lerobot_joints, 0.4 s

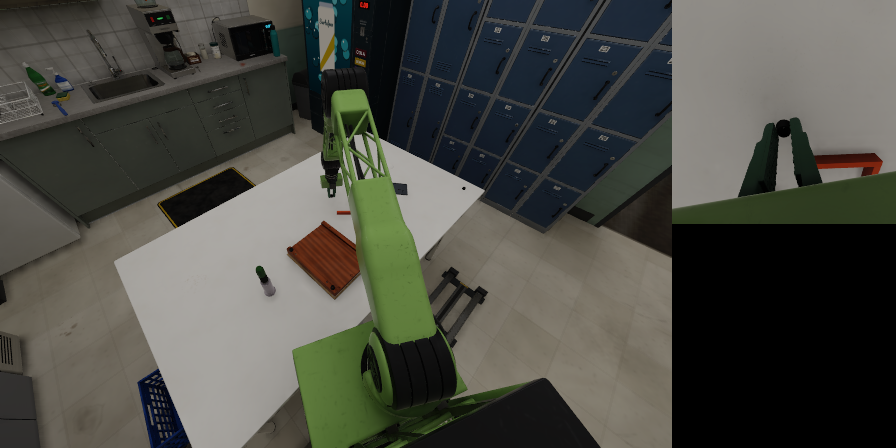R joints 8 65 89 1 26 -2, 941 -128 41, 0 0 -100, -12 -99 0, 17. Torso joints 807. Base. Head -19 50. Camera 13 169 964, 61 -21 -77, -33 -94 0
{"j1.pos": 8.3, "j2.pos": 65.2, "j3.pos": 88.5, "j4.pos": 0.6, "j5.pos": 26.3, "j6.pos": -1.8, "grip.pos": 16, "t1.pos": 807.3, "forward.pos": 0.0, "left.pos": 0.0, "turn_left.pos": 0.0, "pan.pos": -19.2, "tilt.pos": 49.9}

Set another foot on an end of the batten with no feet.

{"j1.pos": 8.2, "j2.pos": 64.7, "j3.pos": 89.7, "j4.pos": 0.6, "j5.pos": 25.7, "j6.pos": -1.7, "grip.pos": 13, "t1.pos": 807.5, "forward.pos": -0.1, "left.pos": 0.3, "turn_left.pos": 0.0, "pan.pos": -19.1, "tilt.pos": 50.0}
